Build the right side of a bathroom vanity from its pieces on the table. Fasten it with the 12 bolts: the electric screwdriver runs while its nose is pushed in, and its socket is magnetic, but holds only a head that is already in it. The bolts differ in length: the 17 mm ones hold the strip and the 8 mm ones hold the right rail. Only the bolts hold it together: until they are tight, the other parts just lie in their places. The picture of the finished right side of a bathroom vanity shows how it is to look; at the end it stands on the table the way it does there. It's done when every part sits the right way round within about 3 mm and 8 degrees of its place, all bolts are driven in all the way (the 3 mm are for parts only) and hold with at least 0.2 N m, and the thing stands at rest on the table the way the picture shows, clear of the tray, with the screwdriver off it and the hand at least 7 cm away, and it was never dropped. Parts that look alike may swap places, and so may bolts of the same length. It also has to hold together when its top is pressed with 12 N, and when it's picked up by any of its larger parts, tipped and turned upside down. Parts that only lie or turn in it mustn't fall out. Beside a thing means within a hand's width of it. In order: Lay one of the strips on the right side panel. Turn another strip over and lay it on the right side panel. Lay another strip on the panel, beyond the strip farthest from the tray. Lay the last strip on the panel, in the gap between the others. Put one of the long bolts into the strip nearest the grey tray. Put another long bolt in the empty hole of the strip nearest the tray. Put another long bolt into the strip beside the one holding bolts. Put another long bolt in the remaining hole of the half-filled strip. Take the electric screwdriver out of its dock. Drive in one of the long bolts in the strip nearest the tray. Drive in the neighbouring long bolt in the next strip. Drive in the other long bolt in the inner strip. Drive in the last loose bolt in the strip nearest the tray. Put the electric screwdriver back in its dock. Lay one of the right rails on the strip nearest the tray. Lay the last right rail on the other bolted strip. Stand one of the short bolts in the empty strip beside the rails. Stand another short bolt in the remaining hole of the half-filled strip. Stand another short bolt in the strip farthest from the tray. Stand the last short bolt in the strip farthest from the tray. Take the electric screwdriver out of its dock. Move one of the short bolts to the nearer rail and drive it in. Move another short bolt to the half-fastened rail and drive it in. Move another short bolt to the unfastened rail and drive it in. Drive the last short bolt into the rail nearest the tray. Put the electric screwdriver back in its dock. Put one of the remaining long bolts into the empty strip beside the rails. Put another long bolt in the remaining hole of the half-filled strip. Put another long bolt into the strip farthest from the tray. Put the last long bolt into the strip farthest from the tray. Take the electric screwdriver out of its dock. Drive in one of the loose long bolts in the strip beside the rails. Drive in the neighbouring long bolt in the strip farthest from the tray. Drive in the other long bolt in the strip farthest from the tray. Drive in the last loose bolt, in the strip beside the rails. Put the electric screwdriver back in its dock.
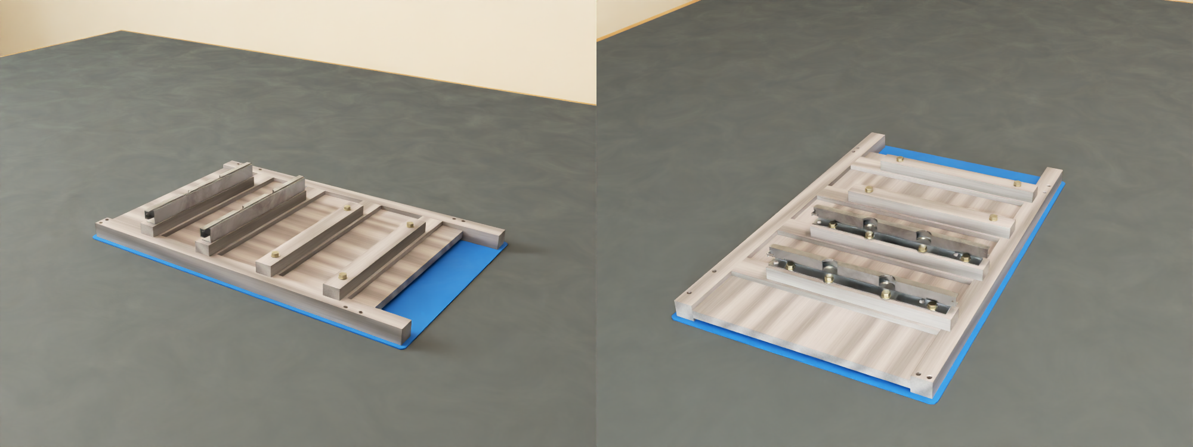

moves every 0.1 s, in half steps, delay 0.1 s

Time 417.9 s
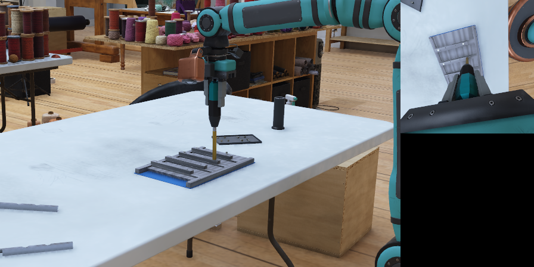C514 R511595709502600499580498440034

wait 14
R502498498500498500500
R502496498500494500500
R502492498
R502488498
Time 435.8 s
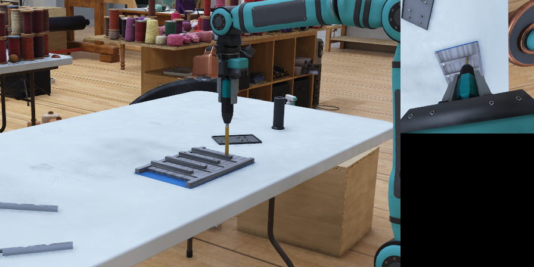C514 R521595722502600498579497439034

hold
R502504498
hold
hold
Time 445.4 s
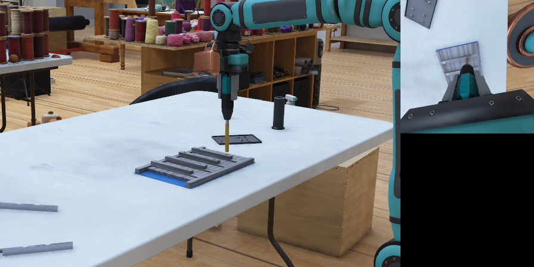C514 R521592722502600498582497442034

R510432516
R524434546502498500500
R539446579
R551462605502496500500
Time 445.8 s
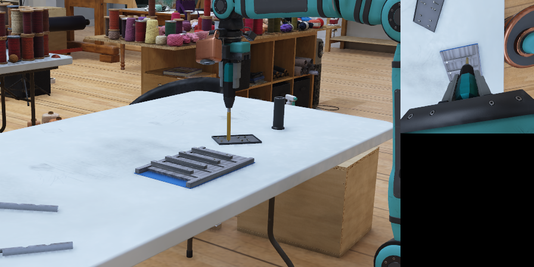C514 R523583726502600498582498443034

R559472618500496500500
R565476625500496500500
R564480627500496500500
R564482629502496500500
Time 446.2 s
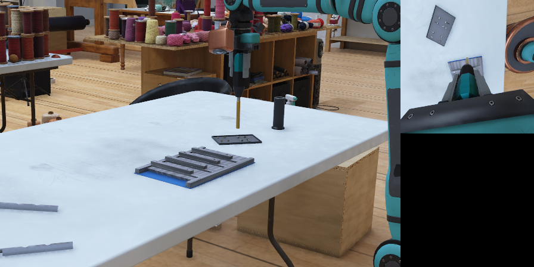C514 R531579744501600498583498444034

R564480629502496500500
R564478629502496498500
R566478629502496498500
R566478629502494498500
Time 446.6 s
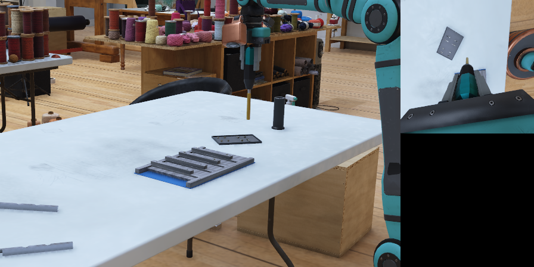C514 R540576764501600498584498446034

R564480629
R564478629500496500500
R564478629500496500500
R566478627500496500500
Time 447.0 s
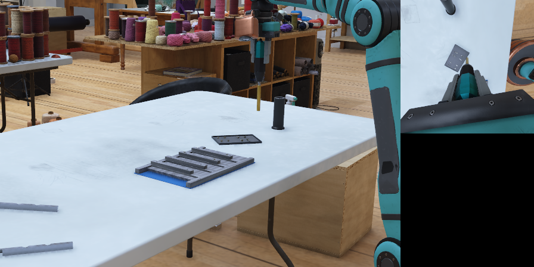C514 R550574785501600498586498449034

R564478627502496500500
R564478627502496500500
R562480626502494500500
R564480627
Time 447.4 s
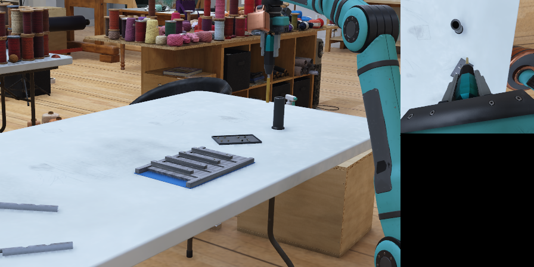C514 R560571805500600498587499451034

R562482626502496498500
R561488620502496498500
R556500611
R541528581502496500500
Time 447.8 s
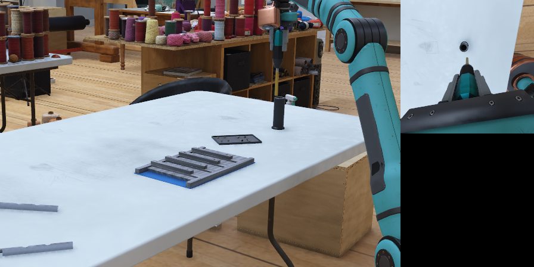C514 R569569825501600498588499453034

R525554548
R512574518
R504582503
R502586498
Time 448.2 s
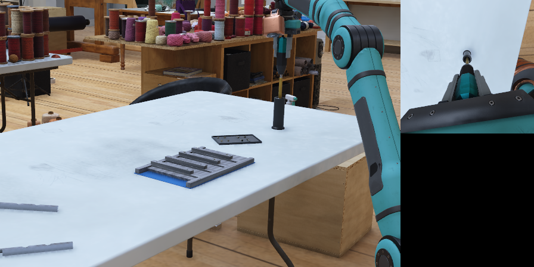C514 R573578834500600499589499454034

R501588496
R501584496
R501576496
R501560496
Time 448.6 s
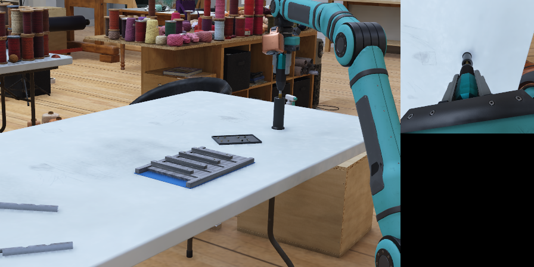C514 R573592834500600499589499454034

R500542498
hold
R500508498
hold
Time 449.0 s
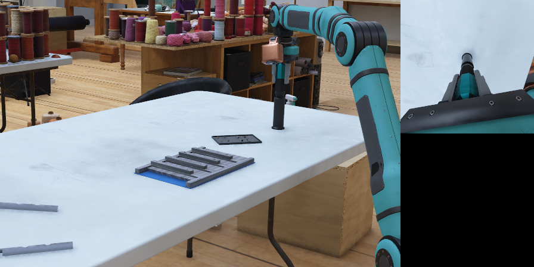C514 R573599834500600498589499454034

hold
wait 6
R500500500502500500522
hold
hold
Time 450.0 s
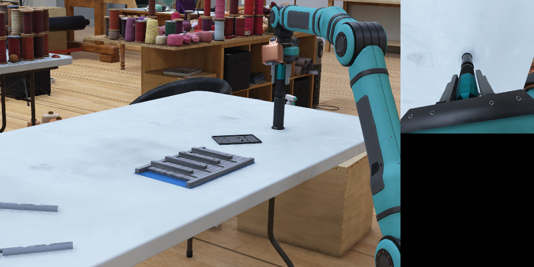C514 R573600834500600498589499454051

R501496496
R501492496
R501480496
R500466498
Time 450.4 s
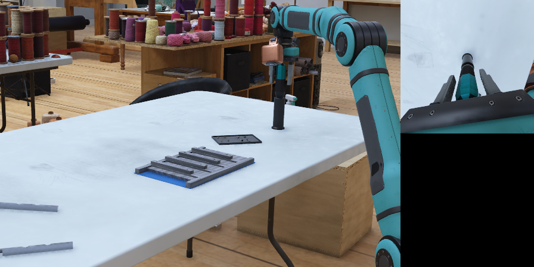C514 R573600834500600499589499454056

R501444496
R500426498
R501410496
R500404498
